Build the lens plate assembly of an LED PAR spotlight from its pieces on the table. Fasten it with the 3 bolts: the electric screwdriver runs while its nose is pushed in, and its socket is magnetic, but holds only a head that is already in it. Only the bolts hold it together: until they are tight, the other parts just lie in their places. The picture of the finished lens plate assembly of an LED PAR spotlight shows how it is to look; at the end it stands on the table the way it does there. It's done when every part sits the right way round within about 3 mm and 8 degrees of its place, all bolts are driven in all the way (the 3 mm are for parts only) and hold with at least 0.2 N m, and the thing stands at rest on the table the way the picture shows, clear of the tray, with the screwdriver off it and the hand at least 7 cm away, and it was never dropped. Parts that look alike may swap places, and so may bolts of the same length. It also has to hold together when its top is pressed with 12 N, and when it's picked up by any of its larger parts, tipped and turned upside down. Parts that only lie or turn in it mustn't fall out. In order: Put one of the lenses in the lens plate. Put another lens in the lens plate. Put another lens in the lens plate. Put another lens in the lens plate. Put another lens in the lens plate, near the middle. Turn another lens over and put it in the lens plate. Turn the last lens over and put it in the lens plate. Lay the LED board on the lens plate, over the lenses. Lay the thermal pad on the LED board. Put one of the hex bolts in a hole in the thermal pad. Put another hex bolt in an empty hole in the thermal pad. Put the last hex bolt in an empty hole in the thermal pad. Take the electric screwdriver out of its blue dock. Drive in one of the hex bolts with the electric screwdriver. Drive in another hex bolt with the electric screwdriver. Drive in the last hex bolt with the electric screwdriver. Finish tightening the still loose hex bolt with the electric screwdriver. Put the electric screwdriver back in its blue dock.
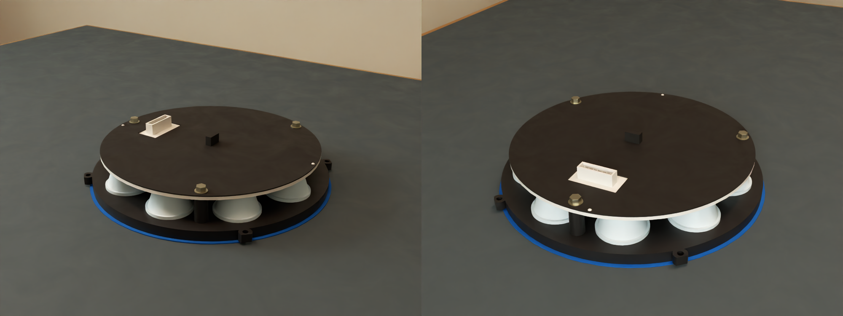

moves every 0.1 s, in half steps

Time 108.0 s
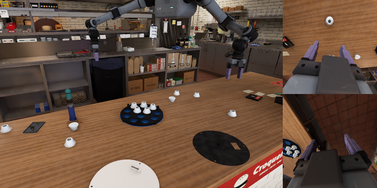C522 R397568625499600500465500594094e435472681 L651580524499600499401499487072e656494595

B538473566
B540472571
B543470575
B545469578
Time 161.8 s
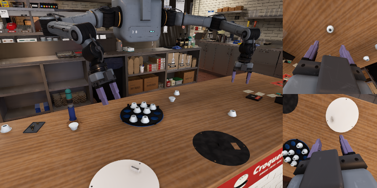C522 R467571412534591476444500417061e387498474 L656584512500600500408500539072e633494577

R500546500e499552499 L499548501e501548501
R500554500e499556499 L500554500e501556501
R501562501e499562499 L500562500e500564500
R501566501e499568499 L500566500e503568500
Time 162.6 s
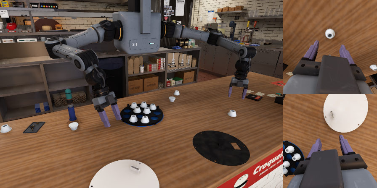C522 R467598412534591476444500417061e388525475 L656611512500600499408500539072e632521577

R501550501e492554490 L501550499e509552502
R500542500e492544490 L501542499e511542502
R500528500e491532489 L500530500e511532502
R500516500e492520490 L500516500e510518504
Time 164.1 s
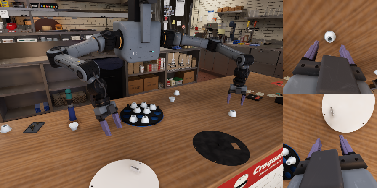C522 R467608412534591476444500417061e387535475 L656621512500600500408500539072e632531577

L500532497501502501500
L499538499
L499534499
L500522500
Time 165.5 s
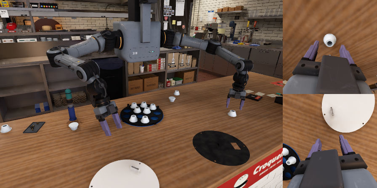C522 R467608412534591476444500417061e387535475 L656629511499600500408499540072e631535574

L501516501
L501532501
L499542501
L499544501
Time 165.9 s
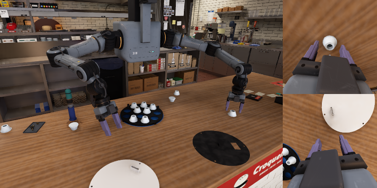C522 R467608412534591476444500417061e387535475 L656636512499600500408499540072e630538573

L500536503
L501522501
L500512500
L500508500
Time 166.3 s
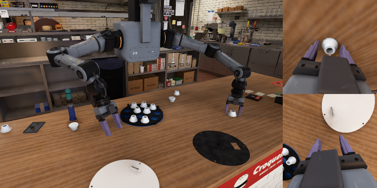C522 R467608412534591476444500417061e387535475 L656641512499600500408499540072e629540572

L500508500
L500506500
L500504500
hold
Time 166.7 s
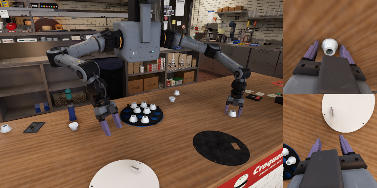C522 R467608412534591476444500417061e387535475 L656642512499600500408499540072e629541571

L500500500500500500466
hold
hold
hold
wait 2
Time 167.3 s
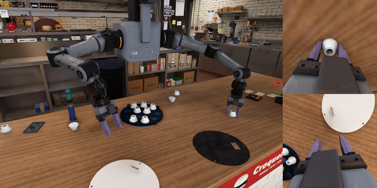C522 R467608412534591476444500417061e387535475 L656642512499600500408499540054e629541571

hold
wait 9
L500496500
L500480500
L500458500
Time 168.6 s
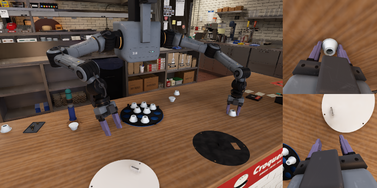C522 R467608412534591476444500417061e387535475 L656640512499600500408499540054e629540572

L496432499
L484416496
L460424493500510500500e514460523
L433446490500522500500e509460517
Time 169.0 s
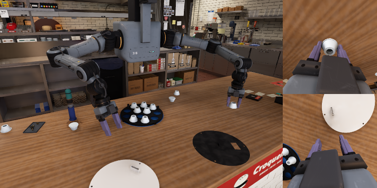C522 R467608412535591476444500417061e387535475 L652624511500600500410500543054e632533577

L412474490501528501500
L402492489500532503500e503480497
L399502489500532503500
L398500491500530500500
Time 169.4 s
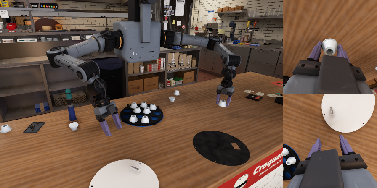C522 R467608412534591476444500417061e387535475 L632621509499600500422499562054e633528577

L398500491500530500500e495490476
L398500491500532500500e494482468
Re500500500 L399500489500532500500
L399500492501530501500
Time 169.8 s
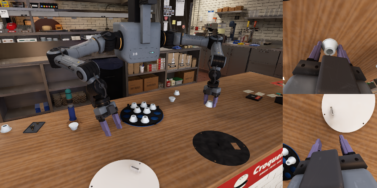C522 R467608412534591477444500417061e387536475 L609621507500600500439500579054e631526571

L399496489500530503500e482488451
L400500490501530501500
L400498490500530500500
L398500488499532501500e469490433
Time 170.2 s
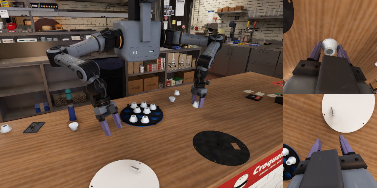C522 R467608412534591476444500417061e388534475 L587621504500600501458499591054e626526559

Re500506500 L396498486499532501500e460476425
L400496488500530500500
L399498486500530500500
L399506489501532501500
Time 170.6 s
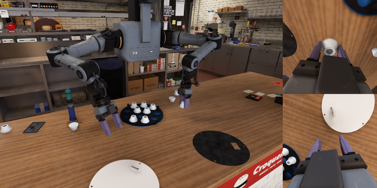C522 R467608412534591476444500417061e387535475 L564621501500600501481499598054e617523543

L400502490500532500500e440504435
L402500489500530500500
L403498487499530501500e425480434
L403500487499530501500
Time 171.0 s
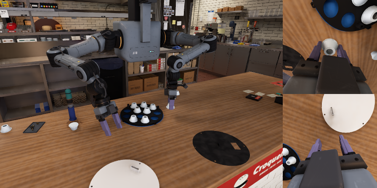C522 R467608412534591476444500417061e387535475 L542621499499600501505499600054e602523529

L403500487500532500500e418492444
Re500502500 L405506489500530500500
L423520489500524500500
L446532491500516500500
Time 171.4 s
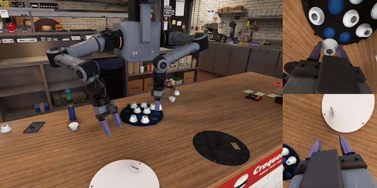C522 R467608412534591476444500417061e387535475 L524622497500600501525499597054e585522519

L472538498
L489530501499502501500
L500518500
hold
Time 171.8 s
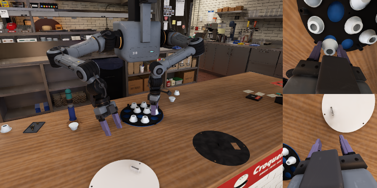C522 R467608412534591476444500417061e387535475 L519629496500600501530500595054e581527517

hold
hold
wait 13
L500502500
L500512500502500504500
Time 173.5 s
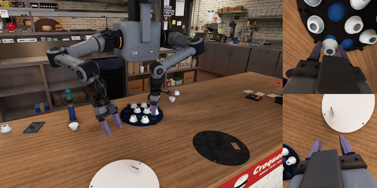C522 R467608412534591476444500417061e387535475 L519630496500600501530500596054e581527517

L500522500503500508500
L500528500503500511500
L500528500503500511500
L500522500503500508500
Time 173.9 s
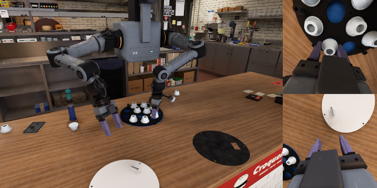C522 R467608412534591476444500417061e387535475 L519636496492600504530499595054e584532519

L499514499502500507500
L500510500500500503500
L500506500
L499506501
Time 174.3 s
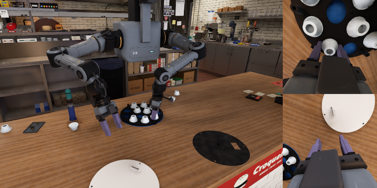C522 R467608412534591476444500417061e387535475 L519638496490599504530499595054e585534520

L500506500
hold
L503500500500500497500
L504500498
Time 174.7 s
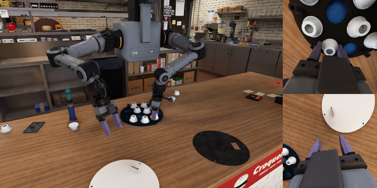C522 R467608412534591476444500417061e387535475 L519638496490599504530499595054e585534520

hold
L504502498498500496500
L504502498498500493500
L503502500497500492500
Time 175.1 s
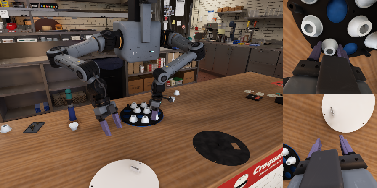C522 R467608412534591476444500417061e387535475 L519639496494600503530499595054e583534519

L503504500497500489500
L500504500497500492500
L500502500497500494515
L500502500500500497508
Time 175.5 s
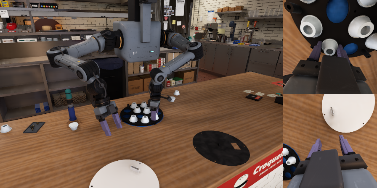C522 R467608412534591476444500417061e387535475 L519639496500600501530499595054e580534518

hold
hold
R500500500
hold
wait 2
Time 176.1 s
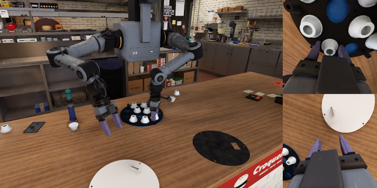C522 R467608412534591476444500417061e387535475 L519639496500600501530499595062e579534518

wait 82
R496500502500500500510 L500496500
R478500507499502499500 L501478501
R455498516 L501456501
R430496526497500497500 L503430500
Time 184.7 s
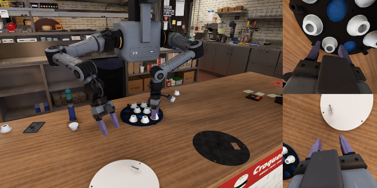C522 R462608414535590475443499418068e383533478 L519634496500600501530499596062e581531518

R412494531494500495500 L510414501500498500500
R404494534495502493500 L523416502497488503500e543446515
R403494536495502493500 L538428505496476507500
R405494533494502495500e455434573 L550440508496470510500
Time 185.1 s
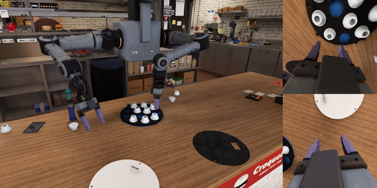C522 R442606421538588471442498418071e370519493 L524616496497600499521502598062e590520521

R405494533496500496500 L557446509496468510500e579474547
R404492534498500496500e473440565 L560446509495466509500
R401490531498502496500 L561448504493466510500
R403498536498502496500 L561454507495468512500e570480566
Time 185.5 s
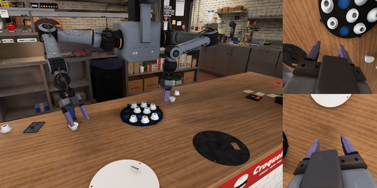C522 R421605428540586469442498419071e364506507 L537605498490599493495507600062e607516533

R400496536497502497500 L563448506493468510500
R398498532497502497500 L561450504495466509500
R397496530497502497500 L560450506496466510500
R399496530499502499500 L560450509495468512500
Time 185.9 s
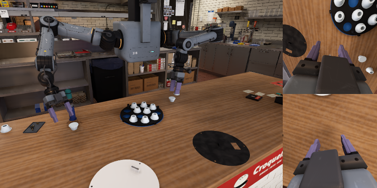C522 R398604435542584467440498420071e362497518 L551593499485598485470510595062e621510549

R401496529500502497500 L561450513493468510500
R401496531500504497500 L561450513495468509500
R400496533 L561450510495466509500
R401496534501502501500 L563450508495466512500
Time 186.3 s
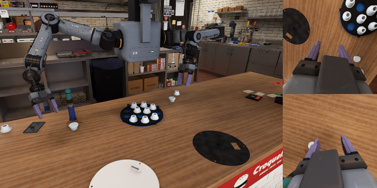C522 R376603442542584465439498421071e362493523 L564582502483596476446511583062e630508567

R402496533501504501500 L564448507495468512500e524488584
R401496531501504501500e496504513 L564448507493468510500
R399494530503504503500 L563450506495466509500
R397494530504504504500 L560448506495466509500
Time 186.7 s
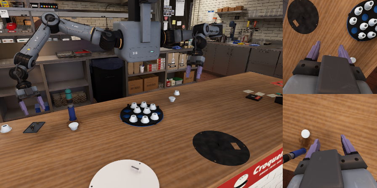C522 R355602449541585466437499423071e362493526 L578571504482593468426509567062e634507585

R397492530506504505500 L560444503493468510500
R398494532507504507500 L561448507493468510500
R398494532509506508500 L563450508493466510500
R397494530510506509500 L561450507495466509500
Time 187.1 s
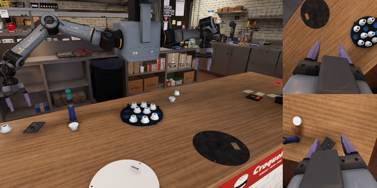C522 R332600456535588469434500425071e361495523 L592559505484590458411506545062e634507599

R397496530513506512500 L558450507496468510500
R397496527516508518500 L556456507495470509500
R399494524521508522500 L548462506495474509500
R408494521524508524500 L537470504497482506500
